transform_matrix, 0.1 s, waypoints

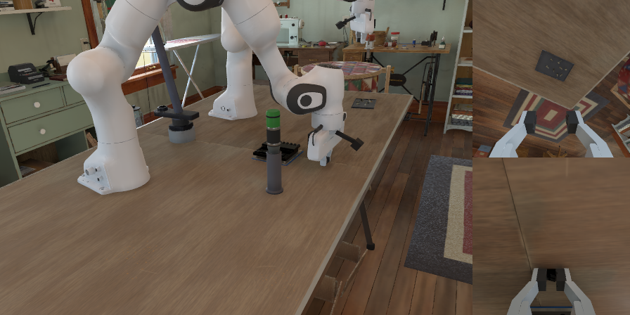R 566 -26 777, 0 0 -100, -6 -100 0, 11. L 497 652 1049, 0 0 -100, -51 86 0, 36. Camera 875 -1063 1251, -47 79 -39, 87 49 -6
right matrix: 0.998 -0.060 0.001 0.566 -0.060 -0.998 -0.001 -0.026 0.001 0.001 -1.000 0.777; gripper: 0.011
left matrix: -0.861 -0.509 0.004 0.497 -0.509 0.861 0.001 0.652 -0.004 -0.001 -1.000 1.049; gripper: 0.036

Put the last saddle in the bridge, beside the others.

right matrix: 0.998 -0.060 -0.001 0.566 -0.060 -0.998 0.002 -0.026 -0.001 -0.002 -1.000 0.785; gripper: 0.008
left matrix: -0.862 -0.506 0.001 0.497 -0.506 0.862 0.000 0.652 -0.001 0.000 -1.000 1.039
